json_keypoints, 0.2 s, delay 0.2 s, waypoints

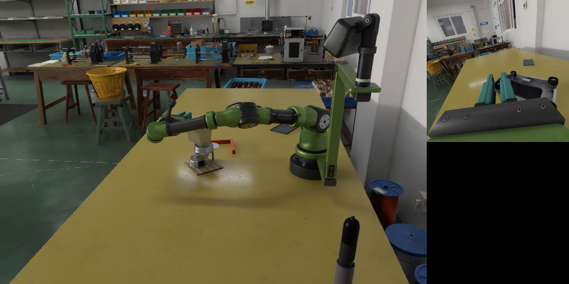R 492 9 222, -26 -97 -5, -97 26 0, 16. Camera 173 1244 648, 16 -91 -39, -99 -16 -4
{"arm": {"points": [523.2, 124.6, 228.3, 509.7, 4.1, 222.1, 475.1, 13.3, 222.0]}}

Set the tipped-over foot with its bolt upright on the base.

{"arm": {"points": [523.2, 124.6, 226.3, 502.2, 6.1, 220.1, 482.7, 11.3, 220.0]}}
